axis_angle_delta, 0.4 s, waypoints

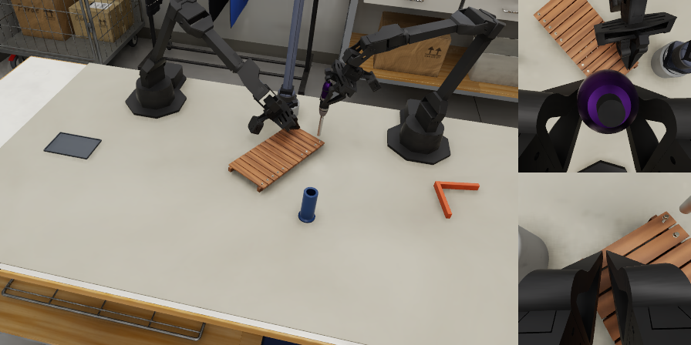R 123 57 35, -32 56 -76, 86 50 0, 4. L 172 136 185, 11 -43 -89, -96 -26 1, 29. Camera 1261 138 887, -72 -12 -69, -21 98 4

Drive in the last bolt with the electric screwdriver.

right rotation: -1.00 -0.03 -0.04 0.1
left position: -0.4 0.3 -0.4; rotation: 0.01 -0.70 -0.71 0.6; gripper: 2.5
